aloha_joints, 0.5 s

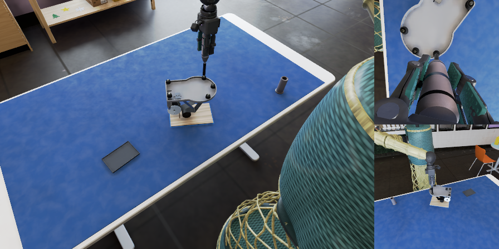R joints 115 17 66 95 -67 -73 -21, 727 80 361, -1 1 -100, 100 0 -1, 34. Torso joints 732. Base. Camera -41 544 981, 55 -27 -79, -44 -90 0
[2.001, 0.302, 1.158, 1.667, -1.168, -1.277, -0.358, 0.30, 0.732, 0.000, 0.000, 0.000]

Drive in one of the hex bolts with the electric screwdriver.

[1.998, 0.302, 1.151, 1.672, -1.172, -1.268, -0.355, 0.00, 0.732, 0.000, 0.000, 0.000]
